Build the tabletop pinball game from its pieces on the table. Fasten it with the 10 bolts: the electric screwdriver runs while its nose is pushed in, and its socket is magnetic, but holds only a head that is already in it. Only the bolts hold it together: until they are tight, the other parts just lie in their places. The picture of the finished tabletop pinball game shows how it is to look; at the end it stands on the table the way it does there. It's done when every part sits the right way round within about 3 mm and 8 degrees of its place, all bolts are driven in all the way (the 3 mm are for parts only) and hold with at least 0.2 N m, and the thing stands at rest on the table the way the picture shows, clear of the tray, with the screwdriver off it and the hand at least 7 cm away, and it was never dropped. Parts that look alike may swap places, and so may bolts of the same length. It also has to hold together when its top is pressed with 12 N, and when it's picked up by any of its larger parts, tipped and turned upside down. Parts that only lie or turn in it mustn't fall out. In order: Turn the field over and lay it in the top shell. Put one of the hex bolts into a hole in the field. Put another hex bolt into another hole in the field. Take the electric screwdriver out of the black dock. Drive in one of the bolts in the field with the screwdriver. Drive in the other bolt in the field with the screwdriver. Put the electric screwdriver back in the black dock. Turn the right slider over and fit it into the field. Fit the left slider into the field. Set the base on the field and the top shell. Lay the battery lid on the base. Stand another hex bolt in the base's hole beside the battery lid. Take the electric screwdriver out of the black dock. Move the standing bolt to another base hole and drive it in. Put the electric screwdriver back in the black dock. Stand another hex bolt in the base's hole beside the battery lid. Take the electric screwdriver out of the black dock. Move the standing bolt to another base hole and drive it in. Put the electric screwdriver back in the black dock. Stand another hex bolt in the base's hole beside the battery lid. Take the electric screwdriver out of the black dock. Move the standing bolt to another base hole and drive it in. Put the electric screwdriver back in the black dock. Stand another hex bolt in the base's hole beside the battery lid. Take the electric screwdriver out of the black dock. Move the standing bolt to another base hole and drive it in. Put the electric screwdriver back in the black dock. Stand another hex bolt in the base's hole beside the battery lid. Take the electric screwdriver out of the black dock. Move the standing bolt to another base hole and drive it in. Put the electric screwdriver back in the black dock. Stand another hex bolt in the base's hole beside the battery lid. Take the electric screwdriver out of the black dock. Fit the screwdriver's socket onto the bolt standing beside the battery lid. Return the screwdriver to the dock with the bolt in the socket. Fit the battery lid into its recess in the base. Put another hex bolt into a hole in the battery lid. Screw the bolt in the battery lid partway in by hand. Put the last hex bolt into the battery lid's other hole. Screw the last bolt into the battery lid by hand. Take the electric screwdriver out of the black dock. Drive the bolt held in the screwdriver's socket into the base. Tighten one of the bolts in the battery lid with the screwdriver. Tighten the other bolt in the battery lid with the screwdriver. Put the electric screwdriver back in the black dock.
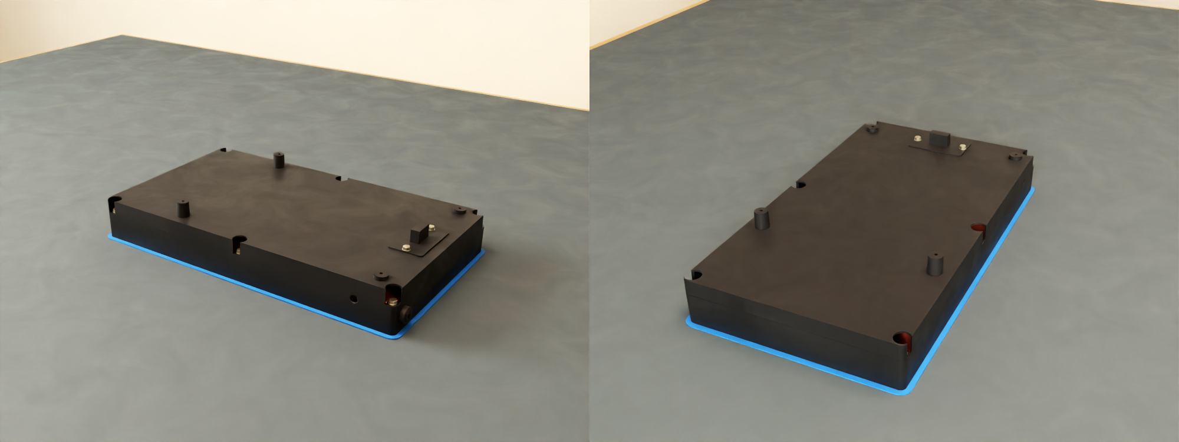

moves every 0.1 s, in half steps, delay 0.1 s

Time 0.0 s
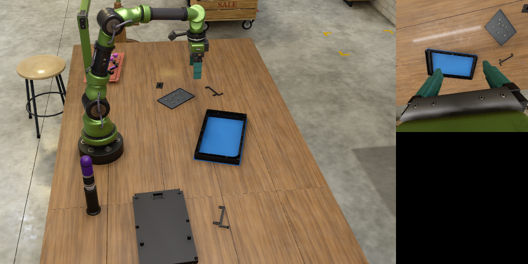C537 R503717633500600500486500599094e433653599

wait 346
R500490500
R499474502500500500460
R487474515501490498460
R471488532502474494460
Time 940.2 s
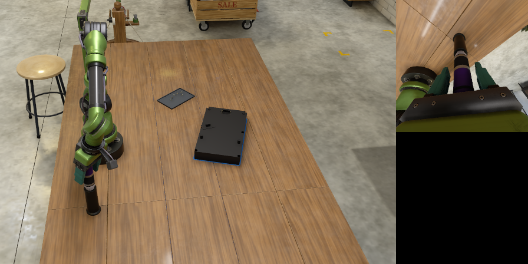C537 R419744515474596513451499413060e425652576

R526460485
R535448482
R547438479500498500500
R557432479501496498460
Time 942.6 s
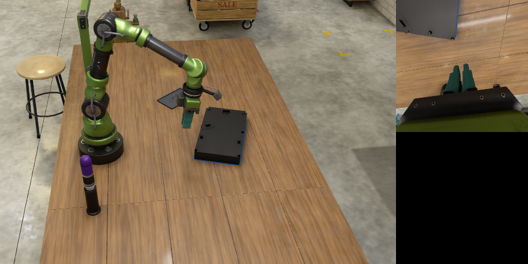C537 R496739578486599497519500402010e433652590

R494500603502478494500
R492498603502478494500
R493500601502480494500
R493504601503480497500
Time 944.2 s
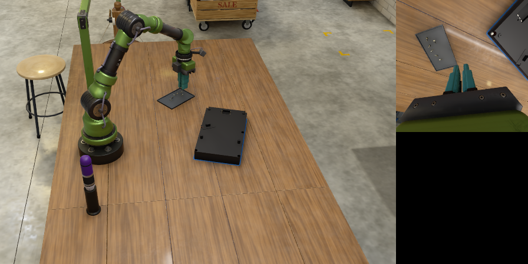C537 R490756667498600498567500426010e448662615

R487546573503490499500e494532570
R488544561503492499500e491530560
R494542544503494499500
R498540527e495522536
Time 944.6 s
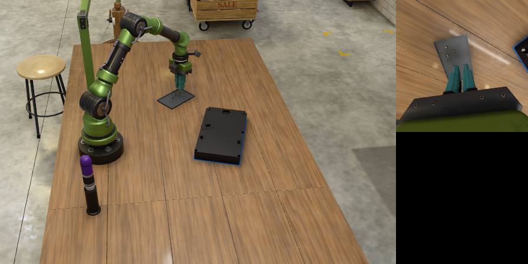C537 R487767684499600500572500431010e447669630

R499534510
R499526504501500498500
R500514500
Re494500504
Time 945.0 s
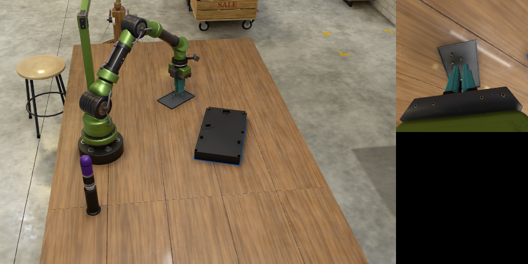C537 R486774687500600500573500432010e447673636

hold
hold
hold
hold
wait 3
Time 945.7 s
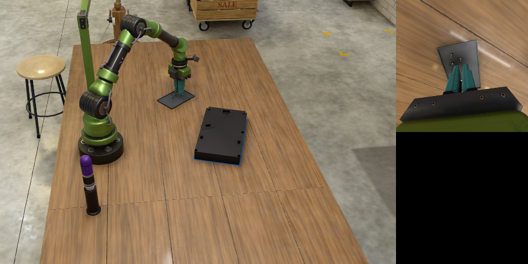C537 R486775687500600500573500432010e446673637

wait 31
R502502501
R510506508500502500500e501510511
R520510517500504500500e501522523
R525516525500506500500e502530532
R525520525500506500500
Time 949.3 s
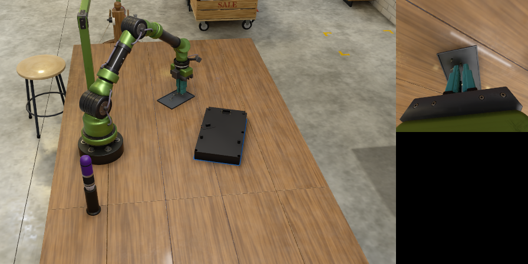C537 R489776690500600500572500430010e447676639

R516522516500504500500e503526522
R503520503
R498514499
R498508499
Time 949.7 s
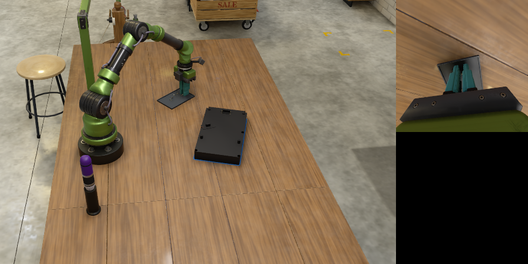C537 R492781692500600500570500428010e447681644

hold
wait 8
R500502500500500500490
hold
hold
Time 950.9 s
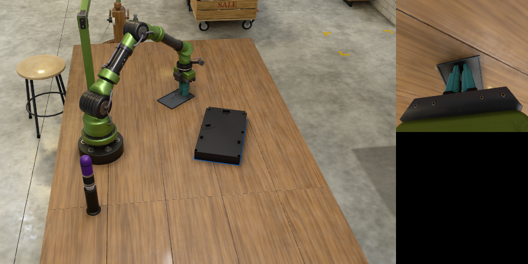C537 R492781692500600500570500428010e447682644

hold
hold
hold
hold
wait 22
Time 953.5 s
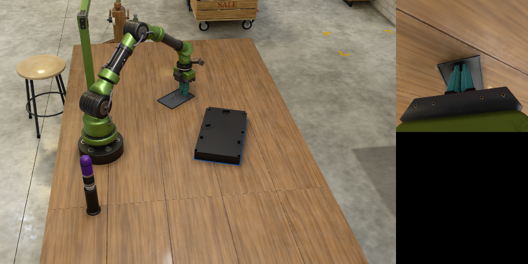C537 R491781692500600500570500428006e447682644

hold
hold
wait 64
R501500498
R501488498
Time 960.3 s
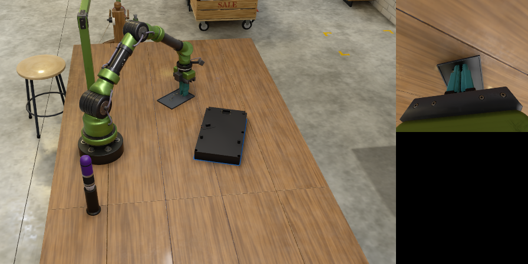C537 R491781692500600500570500428006e447682644

R501472496503496499500
R499464489505482497500
R496466480506468494500
R495466471509456492500
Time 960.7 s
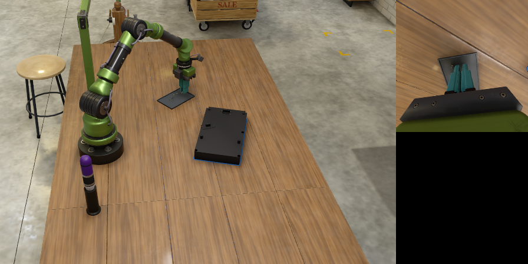C537 R491776690502600503576501435006e446678641

R495464465511448493500
R493466464513444494500
R493470464514444496500
R492474466513444498500
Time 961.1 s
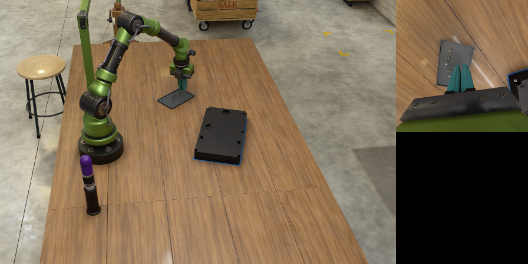C537 R490768683504599513595500470006e445668630

R492478466515442499500
R492480468515442501500
R493482470514444502500
R493486470516444503500
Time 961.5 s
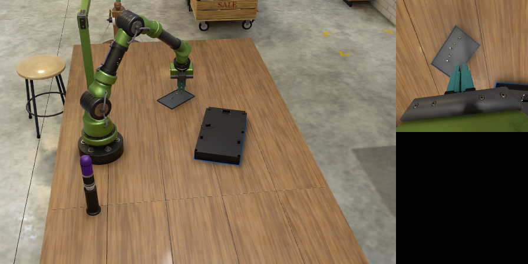C537 R488763676497597524599500513006e446662617

R491488470515442505500
R492490472515442507500
R494494473512444508500
R494498473511444510500
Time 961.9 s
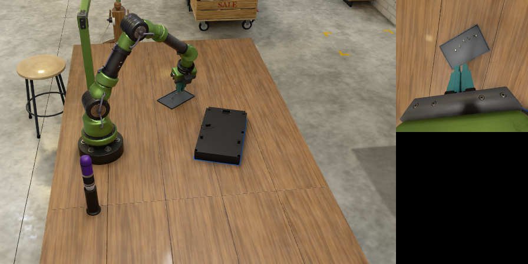C537 R487761669481593530585500553006e451662609

R496498473511442510500
R496498473511442512500
R496498473508442513500
R496498473506442513500e542532493
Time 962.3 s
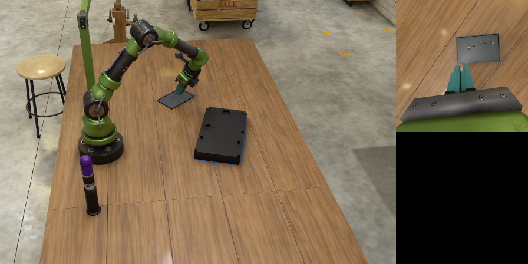C537 R486760663461588525555501584006e459666605

R495498471506444513500
R496498467504444514500
R498498468503444516500
R500498468501444517500
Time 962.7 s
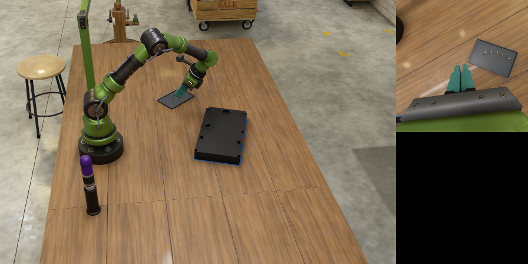C537 R485760657445583508514500599006e467673605

R502498469499442516500
R505498472498442514500
R509498471496444513500
R511498472493444515500
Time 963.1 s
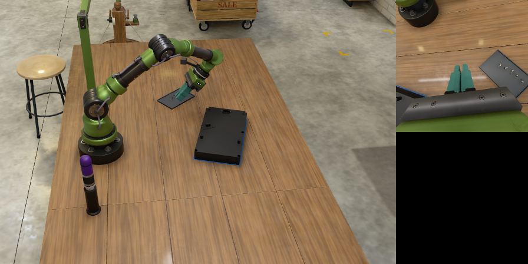C537 R486759650438576481471500596006e473680609

R513498473493442515500
R515498473491442514500
R517498472490442511500
R519496475490442511500
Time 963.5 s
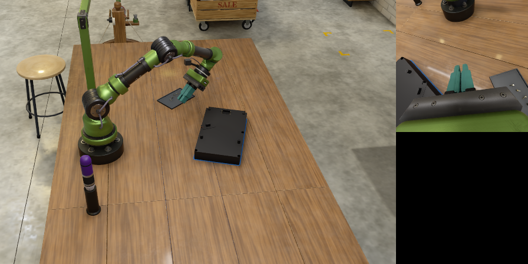C537 R489759644445567451434501575006e475687618

R521496475488444511500
R521498475487444508500
R523498476485442506500
R528498478486442504500
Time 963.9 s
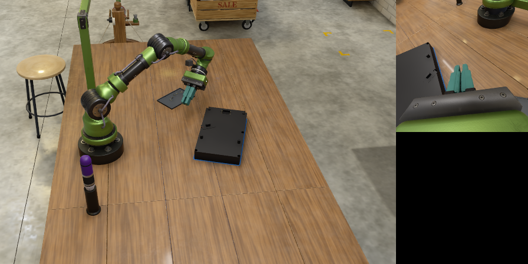C537 R494758638468558426408501540006e471688627

R530498478486444504500
R533500481484444503500e485488506
R534500486485442501500
R535500488486442498500
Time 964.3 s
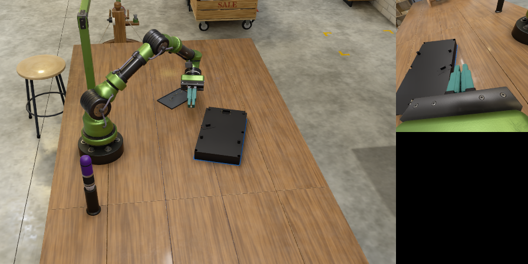C537 R501758634502548413400500498006e467685630

R539500491487444496500
R540500492485444495500
R539502491485444495500
R540500494488444492500e495482484
